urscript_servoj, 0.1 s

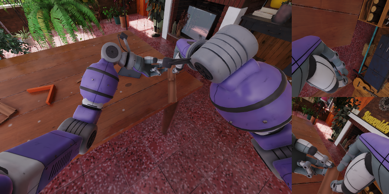R joints 82 20 -45 125 16 -96 51, 543 -6 233, 36 16 -92, 91 13 38, 11, tips 15 28 124, 16 65 125, 6 44 74, -10 40 66. L joints 65 12 -7 92 71 -82 107, 596 22 198, 8 -98 17, -40 13 91, 0, tips 17 -43 123, 24 -57 125, 6 -56 125, -10 -43 56. Torso joints 359. Base. Head 13 50. Camera 182 17 473, 63 14 -77, 22 -97 0
servoj([1.4308, 0.3534, -0.7839, 2.1901, 0.2792, -1.6725, 0.8849]) # right
rq_move(225) # right
set_thumb([0.015, 0.028, 0.124]) # right
set_index([0.016, 0.065, 0.125]) # right
set_middle([0.006, 0.044, 0.074]) # right
set_ring([-0.010, 0.040, 0.066]) # right
servoj([1.1278, 0.2157, -0.1286, 1.5990, 1.2472, -1.4290, 1.8673]) # left
rq_move(255) # left
set_thumb([0.017, -0.043, 0.123]) # left
set_index([0.024, -0.057, 0.125]) # left
set_middle([0.006, -0.056, 0.125]) # left
set_ring([-0.010, -0.043, 0.056]) # left
set_torso([0.359])
set_base([0.000, 0.000, 0.0000])
set_head([0.2252, 0.8740])

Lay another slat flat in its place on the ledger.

servoj([1.4534, 0.3315, -0.8194, 2.1427, 0.2508, -1.6777, 0.8681]) # right
rq_move(226) # right
set_index([0.015, 0.066, 0.125]) # right
set_middle([0.006, 0.044, 0.075]) # right
servoj([1.1533, 0.2129, -0.1291, 1.5445, 1.2521, -1.4246, 1.8381]) # left
set_thumb([0.019, -0.053, 0.118]) # left
set_index([0.022, -0.050, 0.123]) # left
set_middle([0.006, -0.052, 0.122]) # left
set_ring([-0.010, -0.042, 0.056]) # left
set_base([0.000, 0.000, 0.0003])
set_head([0.2226, 0.8740])
